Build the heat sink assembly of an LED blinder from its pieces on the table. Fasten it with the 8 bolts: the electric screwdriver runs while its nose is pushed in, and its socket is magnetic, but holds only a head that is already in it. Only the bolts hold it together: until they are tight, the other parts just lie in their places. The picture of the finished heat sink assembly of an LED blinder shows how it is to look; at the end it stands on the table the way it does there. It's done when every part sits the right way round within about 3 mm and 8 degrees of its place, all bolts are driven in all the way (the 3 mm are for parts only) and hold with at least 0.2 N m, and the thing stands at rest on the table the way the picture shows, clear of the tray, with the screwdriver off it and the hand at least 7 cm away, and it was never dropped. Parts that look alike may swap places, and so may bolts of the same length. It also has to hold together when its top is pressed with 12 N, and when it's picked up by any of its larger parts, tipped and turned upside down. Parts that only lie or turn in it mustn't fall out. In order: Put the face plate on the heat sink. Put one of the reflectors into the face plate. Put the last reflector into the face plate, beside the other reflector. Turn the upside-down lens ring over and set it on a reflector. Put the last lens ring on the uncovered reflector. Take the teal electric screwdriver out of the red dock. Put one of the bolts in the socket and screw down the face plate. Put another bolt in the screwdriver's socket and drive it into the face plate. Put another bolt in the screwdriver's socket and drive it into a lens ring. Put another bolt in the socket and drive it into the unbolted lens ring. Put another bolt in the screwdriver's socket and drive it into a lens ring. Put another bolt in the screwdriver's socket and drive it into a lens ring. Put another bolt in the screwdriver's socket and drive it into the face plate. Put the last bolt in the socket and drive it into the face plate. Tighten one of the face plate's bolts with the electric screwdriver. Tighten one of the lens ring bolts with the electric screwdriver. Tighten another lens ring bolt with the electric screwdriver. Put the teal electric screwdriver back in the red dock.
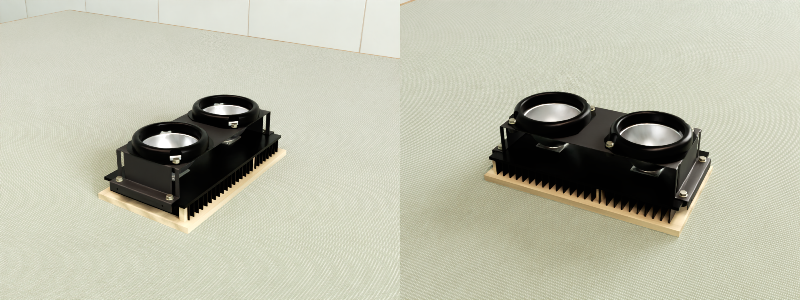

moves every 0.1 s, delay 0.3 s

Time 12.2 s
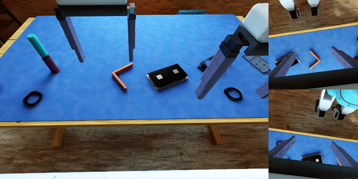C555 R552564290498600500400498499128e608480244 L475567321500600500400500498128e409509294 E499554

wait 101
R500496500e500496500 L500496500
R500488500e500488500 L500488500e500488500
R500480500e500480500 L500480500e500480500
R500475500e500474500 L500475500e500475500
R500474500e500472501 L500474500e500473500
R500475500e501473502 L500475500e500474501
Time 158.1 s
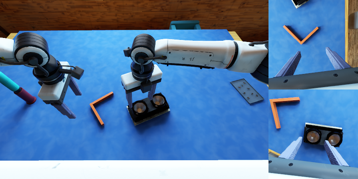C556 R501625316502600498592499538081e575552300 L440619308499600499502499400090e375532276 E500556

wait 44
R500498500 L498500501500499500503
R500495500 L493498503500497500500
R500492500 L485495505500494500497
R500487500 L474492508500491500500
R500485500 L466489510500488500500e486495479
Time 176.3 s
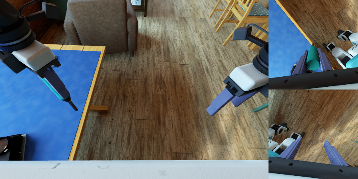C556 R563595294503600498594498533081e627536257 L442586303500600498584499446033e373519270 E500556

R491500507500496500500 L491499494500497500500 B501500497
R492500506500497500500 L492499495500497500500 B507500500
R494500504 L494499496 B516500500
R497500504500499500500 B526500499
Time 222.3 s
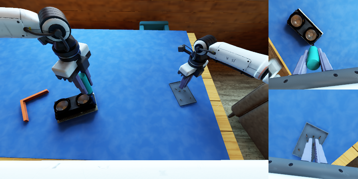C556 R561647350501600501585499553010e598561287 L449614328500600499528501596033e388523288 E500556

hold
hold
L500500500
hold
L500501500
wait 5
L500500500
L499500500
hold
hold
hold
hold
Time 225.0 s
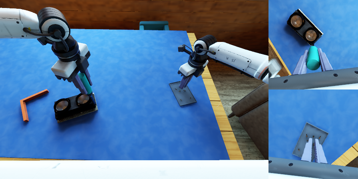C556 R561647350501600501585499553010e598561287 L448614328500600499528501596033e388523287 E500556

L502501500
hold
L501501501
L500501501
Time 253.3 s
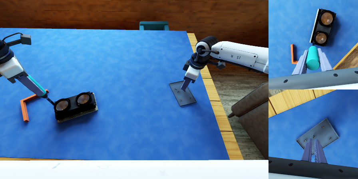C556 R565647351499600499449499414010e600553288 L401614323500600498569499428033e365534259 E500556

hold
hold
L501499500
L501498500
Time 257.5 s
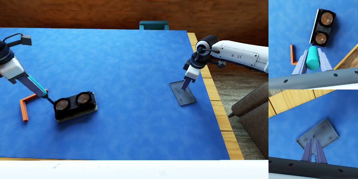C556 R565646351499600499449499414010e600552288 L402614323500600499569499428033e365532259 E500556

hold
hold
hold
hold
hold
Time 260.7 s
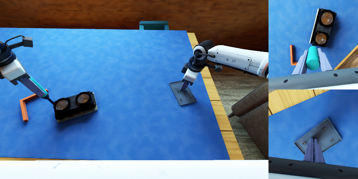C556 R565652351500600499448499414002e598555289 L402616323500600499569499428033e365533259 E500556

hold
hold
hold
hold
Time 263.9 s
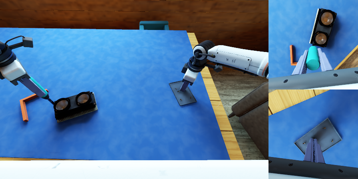C556 R565652351500600499448499414002e598555289 L402616323500600499569499428033e365533259 E500556

hold
hold
hold
hold
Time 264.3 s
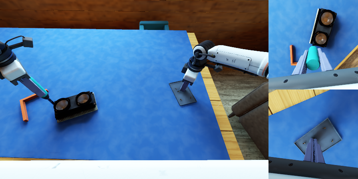C556 R565652351500600499448499414002e598555289 L402616323500600499569499428033e365533259 E500556

hold
hold
hold
hold
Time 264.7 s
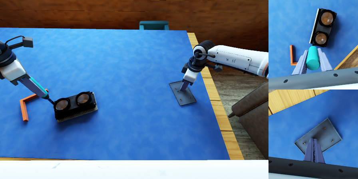C556 R565652351500600499448499414002e598555289 L402616323500600499569499428033e365533259 E500556

hold
hold
hold
hold
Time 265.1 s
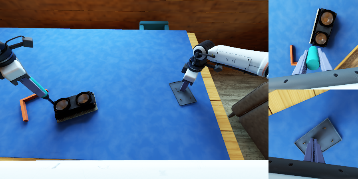C556 R565652351500600499448499414002e598555289 L402616323500600499569499428033e365533259 E500556

hold
hold
hold
hold
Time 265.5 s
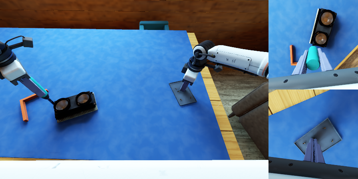C556 R565652351500600499448499414002e598555289 L402616323500600499569499428033e365533259 E500556

hold
hold
hold
hold
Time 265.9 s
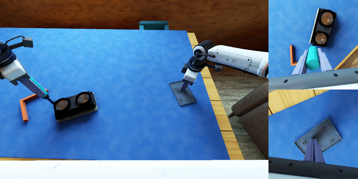C556 R565652351500600499448499414002e598555289 L402616323500600499569499428033e365533259 E500556

hold
hold
R500498500 L499504498
R500491500 L499501500
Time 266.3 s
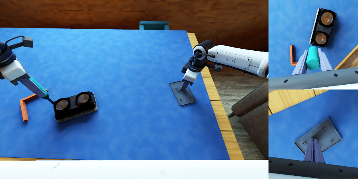C556 R565652351500600499448499414002e598555289 L402616323500600499569499428033e365533259 E500556

R500481500500499500500 L498498500499500500500
R498472500500497501500 L496499500500500498500
R492470497501491503500 L493501498502500495500
R481479494504478508500 L490501497504500491500
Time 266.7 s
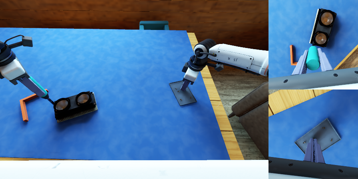C556 R565649351500600499449499414002e598554289 L402615323500600499569499428033e365533259 E500556

R472490492507467511500e514496489 L488502496505500489500
R466496490510461513500 L486503495505500487500
R464499489513459513500 L486504495505500486500
R464500489515459512500 L486505495506500486500
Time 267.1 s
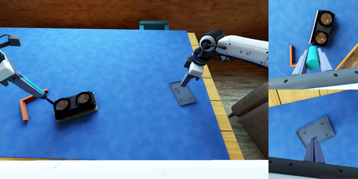C556 R559639350492600503471500404002e604550286 L398615322511599502569494428033e363534254 E500556

R464498489518459511500 L488505495506500486500
R465498489521460511500 L488506495505500487500
R465498489523461510500 L490505496504500489500
R465498489525462509500 L493503498503500493500
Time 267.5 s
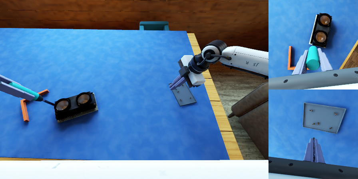C556 R540638345467594512537525410002e611553279 L391617319535593511566484427033e359536240 E500556

R465497489528464508500e505510490 L497501499502500496500
R465496489530465507500 L499499500
R465496488532467506500 L500497500
R465496488534469506500 L500494500
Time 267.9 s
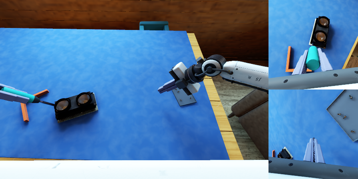C556 R526636340448583520569554451002e613557275 L388619318546587515564479426033e359537237 E500556

R466496488535471505500 L499493500
R468495489535475504500 L497491499
R470496489535478504500e493533482 L497490498
R471495489535480503500e489544473 L500488499499500501500
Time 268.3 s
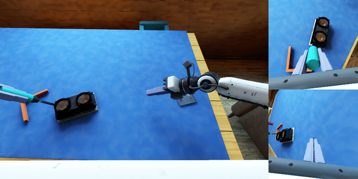C556 R510634333430566528571567519002e614563271 L387617318547587516564479426033e359537236 E500556

R471495489536481502500e482550466 L503487501499500504500
R472496489537484502500 L506479503497500507500
R474497490537486502500 L509470503495500511500
R479497492530490501500 L514464504494499514500
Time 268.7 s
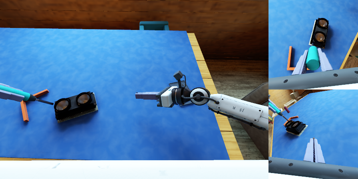C556 R495632327417544533551540576002e608583259 L387612318544588515565480426033e358536235 E500556

R486498495521494501500 L517462504494496515500
R492499497512497501500 L524468504493491512500
L532478504493485508500
L539488503493479504500
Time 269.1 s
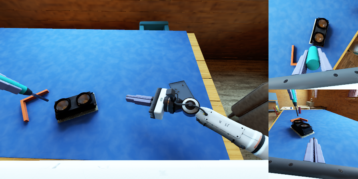C556 R487631324411529535538506592002e601594251 L391601319528596509569487429033e359535238 E500556

L545494501494474502500e508491525
Re500501500 L549498500495471501500
L550498501495470501500
L551500501495470500500
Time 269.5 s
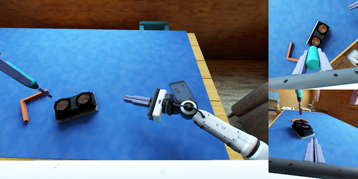C556 R485631323410526536537500593002e598597248 L409592321514599503588489455033e362530252 E500556

L551501503496470500500
L550500503496470501500
L550499502496470501500
L550499501497470501500
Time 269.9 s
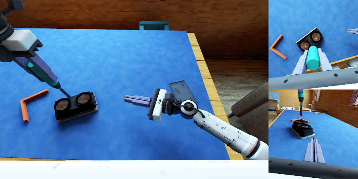C556 R485631323410526536537500593002e597597248 L428593322511599502599489493033e367527262 E500556

L550499502497470501500
L549500502498470501500
L549500502498470501500
L550500502498470502500
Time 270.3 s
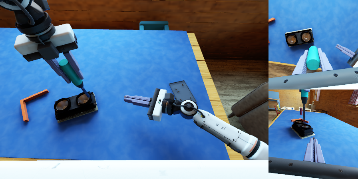C556 R485631323410526536537500593002e597597248 L450593324507600501592493538033e378524279 E500556

L550498503498470502500
L547498502499472502500e545490521
L543498501499475501500
L533498501500480501500
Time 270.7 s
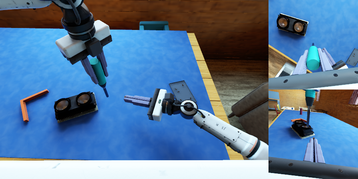C556 R485631323410526536537500593002e597597248 L473593326502600499562499579033e402520296 E500556

L522498501500486500500
L512498501500493500500
hold
hold
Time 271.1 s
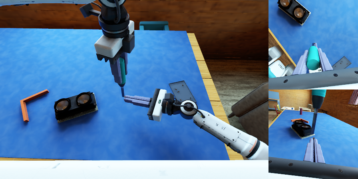C556 R485632323410526536537500593002e597597248 L486593326500600499537501593033e415518300 E500556

hold
hold
hold
hold
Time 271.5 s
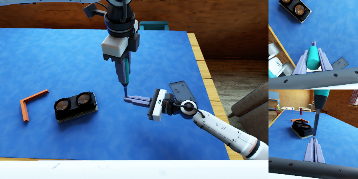C556 R485631323410526535537500593002e597597248 L488593326500600499534501594033e418518301 E500556

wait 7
L498502501
L496505502
L496506502
R500499500 L498505502
L499504501
L500503501
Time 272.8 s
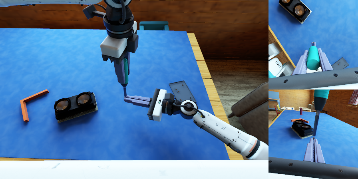C556 R485631323410526535537500593002e597597248 L487595327500600499534501594033e417519301 E500556

L500502500
L500501500
L499500500500513500500
L499500500500529500500
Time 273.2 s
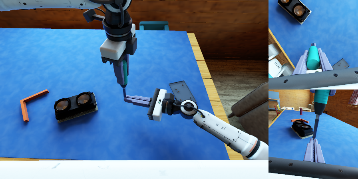C556 R485631323410526536537500593002e597597248 L487597327500600499534501594033e417519301 E500556

L500500500501537500500
L500500500501539500500
L500500500500539500500
L500500500500539500500
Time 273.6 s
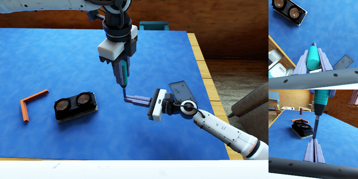C556 R485631323410526536537500593002e597597248 L487597327500600498553501585033e416521301 E500556

L500499499501539500500
L500499499501540500500
L500500500500540500500
L501500500500539500500
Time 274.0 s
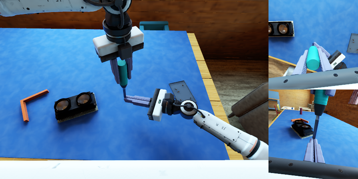C556 R485632323410526536537500593001e598597248 L488597327500600498591501541033e416523301 E500556

L501500500500539500500
L501500499500539499500e499500500
L501500500500539499500
L501500500500538499500
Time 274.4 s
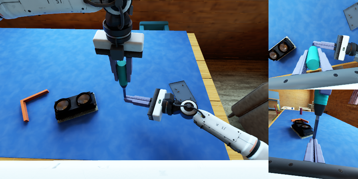C556 R485631323410526536537500593002e598597248 L489597325499600499597501474033e416524302 E500556

L501500500500526499500
R499499500501499500500 L501500499500510499500
hold
hold
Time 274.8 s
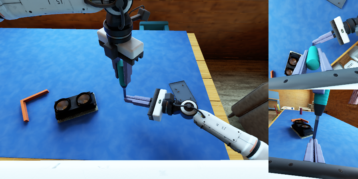C556 R485632323410526536537500593002e598597248 L489597324498600499568501427033e416525302 E500556

L501500500
hold
hold
hold
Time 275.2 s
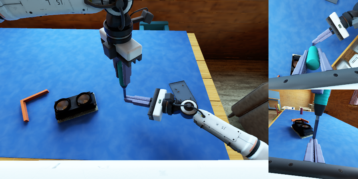C556 R485632323410526535536499593001e597597248 L489597324498600499565501424033e416525302 E500556

hold
hold
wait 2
R499499500500500500515
R499499500500500500509
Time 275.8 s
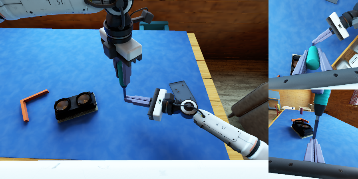C556 R485632323410527535536499593001e597597248 L489597324498600499565501424033e416525302 E500556

hold
hold
hold
hold
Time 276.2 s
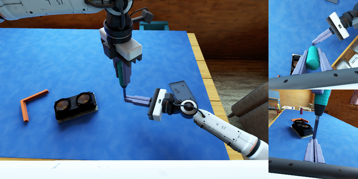C556 R485632323410527535536499593003e598597248 L489597324498600499565501424033e416525302 E500556

hold
L499495500
R501501499 L499490500
R505500498 L500486500
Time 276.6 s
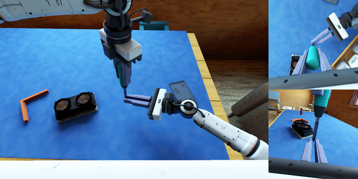C556 R485631323410526535536499593011e597597248 L489598323499600499565500424033e416525302 E500556

R510497496 L500485500
R514496496 L495490501500495500500
R514497496 L488496501500488500500
R512500500502499497500 L477500502500477500500
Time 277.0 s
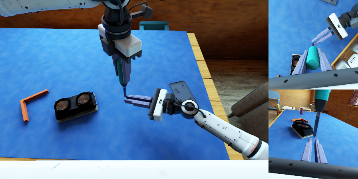C556 R487631323410527535536499593010e598597248 L489594323499600499565500424033e416524302 E500556

R512502504505498494500 L467501502500466500500
R517504509509495487500 L460501503500457500500
R523507514514492481500 L457501503500452500500
R532510519517489476500 L455501503499450500500e467497481
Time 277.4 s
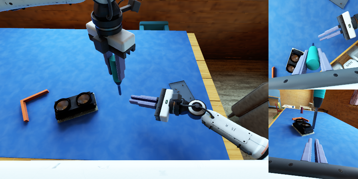C556 R492631322411529535535496593010e602595245 L482592325499600499583500444033e411522300 E500556

R538512520518486472500 L454502503499450500500
R541511522518483471500 L453501503500450501500
R542511522517480471500 L453501503500450501500
R542510522516478472500 L454501504500449500500
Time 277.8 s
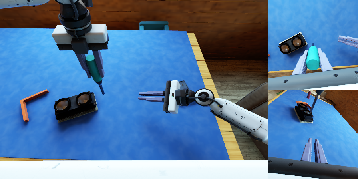C556 R505635328418548532517467593010e608586253 L462593328500600499599500513033e396522293 E500556

R541510521514477473500 L455501504500449500500e477500477
R541510520512475473500 L455501503500450501500
R541509521510474474500 L454501503500450501500
R542509521508472475500 L457501504500453500500
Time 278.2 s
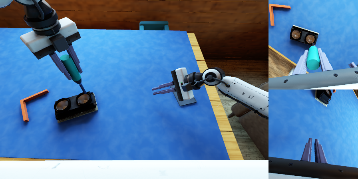C556 R524640338436573524470447579010e611577263 L441594331501600499561500579033e383523283 E500556

R542510520506471475500 L462501504500459500500
R541509520504470476500 L475504502499473500500
R540508521502469477500 L489508499499489501500
R538507520500471479500 L498507499500497501500
